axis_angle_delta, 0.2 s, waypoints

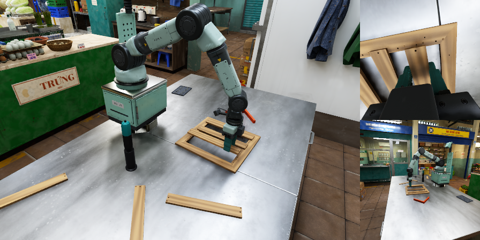R 508 21 58, 0 0 -100, -7 -100 0, 38. Camera 711 -725 649, -45 72 -53, 84 54 2

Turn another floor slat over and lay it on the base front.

position: 0.0 -0.1 -1.1; rotation: 0.00 0.01 -1.00 0.5; gripper: 2.8
